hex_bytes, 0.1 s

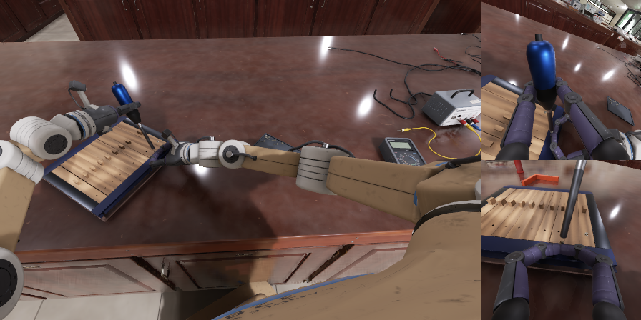R -270 512 452, -83 41 37, 41 1 91, 0, tips 0 -7 130, 0 4 129. L -291 361 497, 34 32 88, 89 -41 -20, 22, tips 0 -5 151, 0 -44 156. Base. Head -28 50. Camera 543, 0 77 64, 100 0 0

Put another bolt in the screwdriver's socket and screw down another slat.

800800800800800800FFF8008008008008008007F0803805800800800EFD800800800800800800800800800800800
